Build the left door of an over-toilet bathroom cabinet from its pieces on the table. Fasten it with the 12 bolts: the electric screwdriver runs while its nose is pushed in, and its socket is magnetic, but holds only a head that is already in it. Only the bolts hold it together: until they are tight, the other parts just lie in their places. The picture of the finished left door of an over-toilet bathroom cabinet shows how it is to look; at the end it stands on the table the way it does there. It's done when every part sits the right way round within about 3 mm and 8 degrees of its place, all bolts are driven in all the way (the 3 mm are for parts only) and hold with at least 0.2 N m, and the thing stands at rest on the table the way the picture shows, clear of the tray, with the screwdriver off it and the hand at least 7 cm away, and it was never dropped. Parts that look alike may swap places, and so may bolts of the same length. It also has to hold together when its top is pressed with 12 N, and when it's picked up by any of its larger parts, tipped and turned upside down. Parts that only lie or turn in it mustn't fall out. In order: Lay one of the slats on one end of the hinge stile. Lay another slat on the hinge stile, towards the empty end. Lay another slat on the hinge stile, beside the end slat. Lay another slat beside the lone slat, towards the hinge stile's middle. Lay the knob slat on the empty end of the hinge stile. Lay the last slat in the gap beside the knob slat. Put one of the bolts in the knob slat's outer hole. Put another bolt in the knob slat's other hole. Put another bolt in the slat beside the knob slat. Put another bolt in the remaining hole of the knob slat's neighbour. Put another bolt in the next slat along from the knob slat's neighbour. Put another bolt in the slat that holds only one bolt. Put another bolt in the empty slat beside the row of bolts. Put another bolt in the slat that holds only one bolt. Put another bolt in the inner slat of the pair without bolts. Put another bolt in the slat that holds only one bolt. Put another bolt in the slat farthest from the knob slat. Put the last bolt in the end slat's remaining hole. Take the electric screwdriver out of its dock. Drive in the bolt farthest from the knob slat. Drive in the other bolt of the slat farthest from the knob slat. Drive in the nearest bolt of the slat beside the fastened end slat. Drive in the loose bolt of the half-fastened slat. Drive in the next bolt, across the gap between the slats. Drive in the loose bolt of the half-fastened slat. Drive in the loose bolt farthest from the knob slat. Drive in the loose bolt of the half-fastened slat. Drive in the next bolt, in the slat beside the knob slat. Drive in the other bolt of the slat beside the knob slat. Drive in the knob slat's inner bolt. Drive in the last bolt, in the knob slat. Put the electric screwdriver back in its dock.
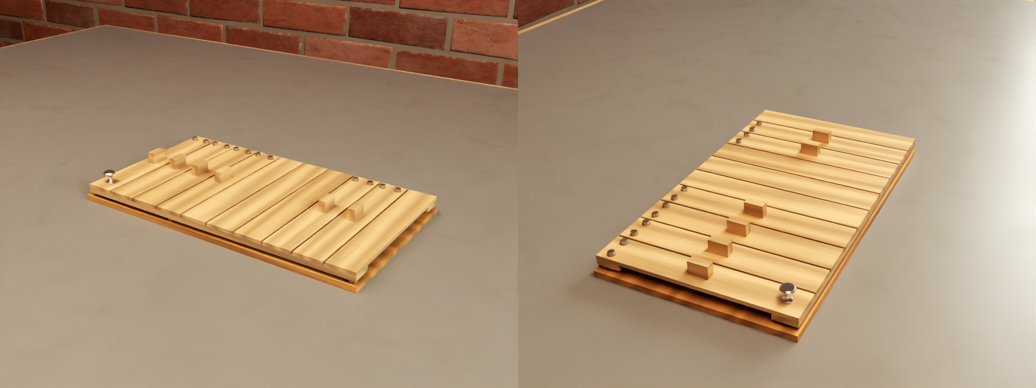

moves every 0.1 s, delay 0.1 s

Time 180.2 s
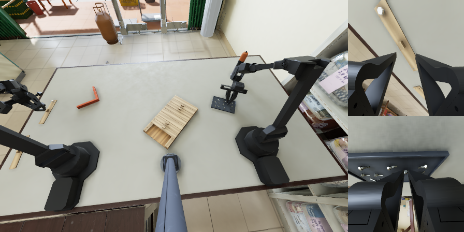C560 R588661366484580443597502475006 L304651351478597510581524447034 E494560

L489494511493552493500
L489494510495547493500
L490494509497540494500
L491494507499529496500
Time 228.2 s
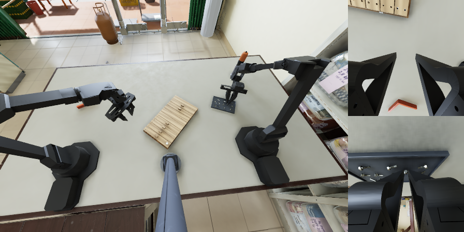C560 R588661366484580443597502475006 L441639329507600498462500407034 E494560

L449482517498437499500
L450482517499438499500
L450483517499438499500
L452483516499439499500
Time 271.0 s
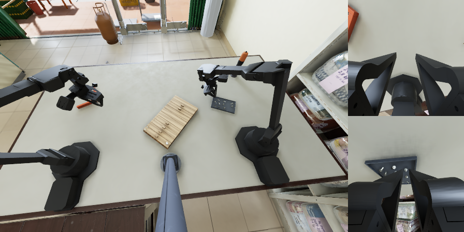C560 R569656378555580478535502594011 L406629341507600502593494465034 E494560

R514496497503497502500
R516496498503496503500
R514499499503497502500
R510505499502499501500
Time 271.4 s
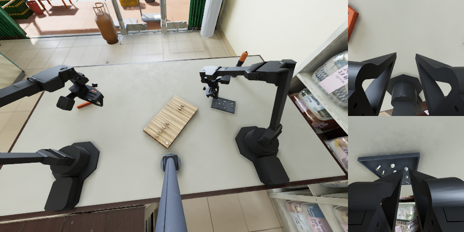C560 R573658376556580479532502595011 L406629341507600502593494465034 E494560

R506507500501500500500
R503505501
hold
hold
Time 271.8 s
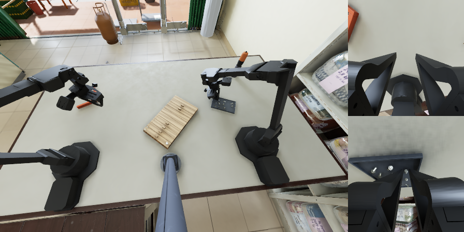C560 R575661376556580480531502595011 L406629341507600502593494465034 E494560

R501499502
R501499502501501500489
hold
hold
hold
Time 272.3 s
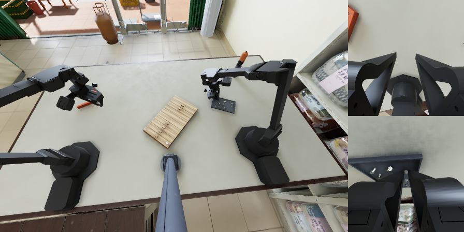C560 R575661376556580480531502595006 L406629341507600502593494465034 E494560

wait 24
R500496502
R499490503502501501500
R499484504503500502500
R498481504
R498476505
R498472504
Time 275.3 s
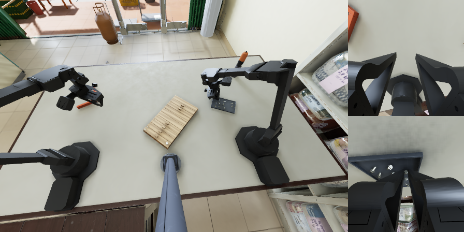C560 R575660376556580480531502595006 L406629341507600502593494465034 E494560

R494468503503499503500
R484464499504495505500
R469465493505490509500
R451470485506484513500
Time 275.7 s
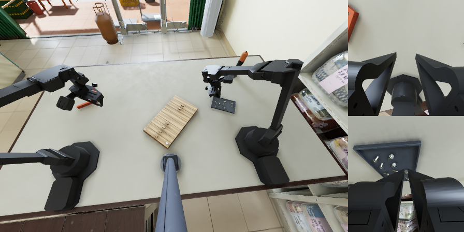C560 R575654375556580480531502595006 L406629341507600502593494465034 E494560

R437477479506479517500
R428482476506477519500
R424486474506477521500
R423486474505478521500
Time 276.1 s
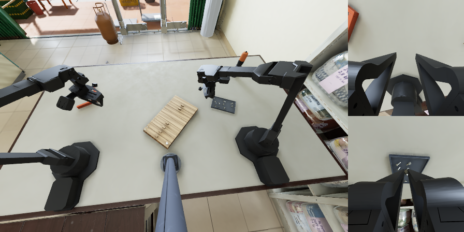C560 R560649369548587493512501599006 L406629341507600502593494465034 E494560

R423488474503479521500
R423491473501480520500
R424494472500482520500
R424496471498483519500
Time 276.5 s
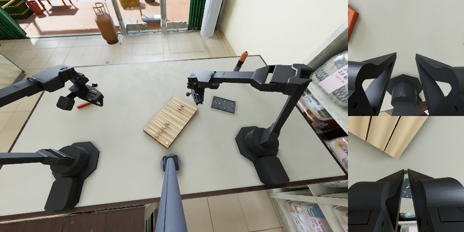C560 R537649360531595504489500599006 L406629341507600502593494465034 E494560

R424496470497484519500
R423493469497484520500
R423492469496485520500
R423490469496486520500
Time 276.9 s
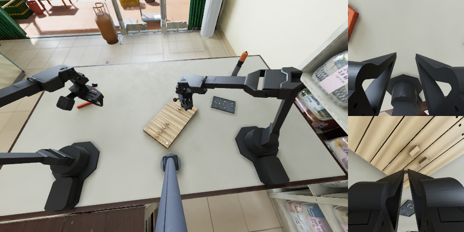C560 R515650351512599504472499596006 L406629341507600502593494465034 E494560

R423489469495488519500
R423488468494489519500
R423488467493489519500
R425488466493490519500
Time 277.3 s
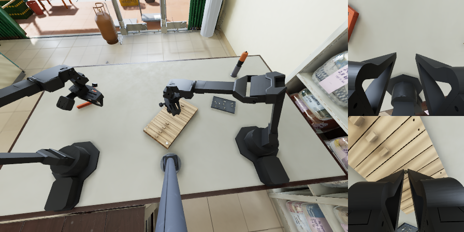C560 R493649342493600499459499591006 L406629341507600502593494465034 E494560

R429490467493491518500
R436494469494492516500
R449499474495493513500
R466502482497495510500
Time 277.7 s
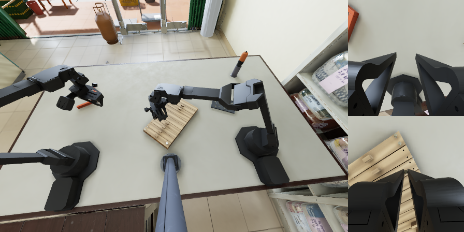C560 R472650332478597489451499587006 L406629341507600502593494465034 E494560

R481503489498497506500
R491502494
R495500497500499503500
R496496497500499502500
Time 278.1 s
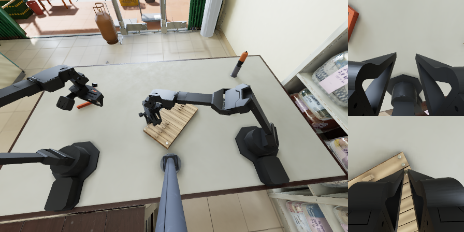C560 R465654327474595485448499585006 L406629341507600502593494465034 E494560

hold
hold
hold
hold
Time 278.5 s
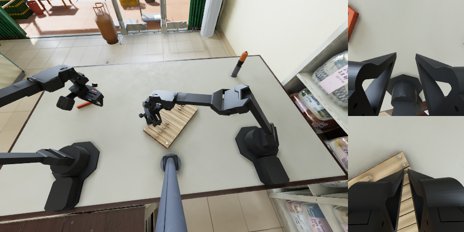C560 R465656327474595485448499585006 L406629341507600502593494465034 E494560

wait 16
R496490498
R495492499
R495495500
R495496501500500503500
R495495501
R496494501
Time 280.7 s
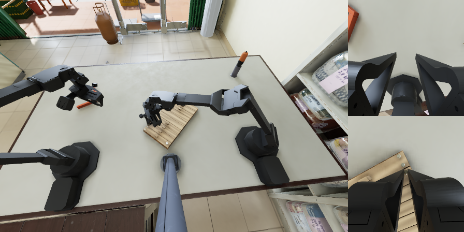C560 R465657327474595485448500585006 L406629341507600502593494465034 E494560

R497495501
R497495500
R497495500
hold
